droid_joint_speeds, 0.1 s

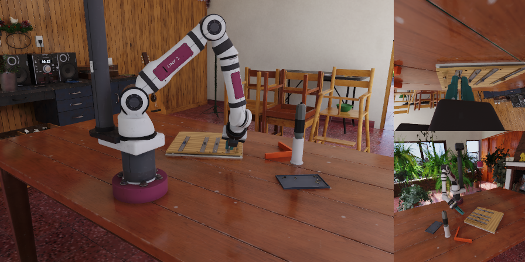R joints 42 43 124 69 58 14, 372 -89 62, 56 51 -65, -56 81 16, 6. Camera -596 -710 457, 75 60 -28, 63 -78 -1

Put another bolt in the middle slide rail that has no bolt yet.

[-0.24, 0.45, 0.41, 0.45, 1.02, -1.51, 1.00]
